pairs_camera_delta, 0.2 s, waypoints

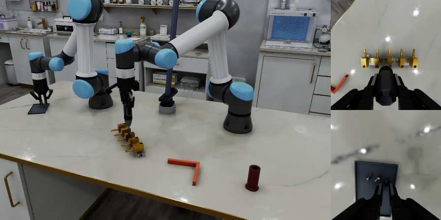R -738 -50 1721, -1 92 40, 96 -9 25, 13. L -167 -5 1251, 0 92 39, -45 -35 82, 34. Camera 674, 1 -92 -39

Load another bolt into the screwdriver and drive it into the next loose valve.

R: position x=+0 y=+0 z=+0 | L: position x=+0 y=+0 z=+0 rotation rx=+0.2 ry=+0.1 rz=-0.2 grip=-34
